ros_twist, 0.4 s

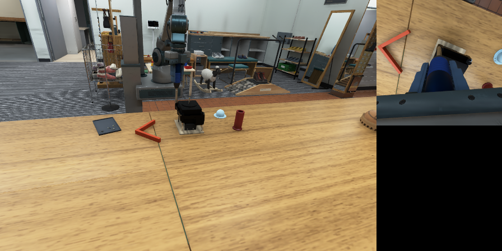R 40 -463 221, 0 0 -100, 92 40 0, 33. Base. Camera -184 -1333 458, 28 84 -47, 95 -29 6

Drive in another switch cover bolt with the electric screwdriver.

twist: {linear: {x: 0.000, y: 0.000, z: -0.007}, angular: {x: 0.00, y: 0.00, z: 0.00}}
gripper: {position: 0.023}
cmd_vel: {linear: {x: 0.000, y: 0.000}, angular: {z: 0.000}}
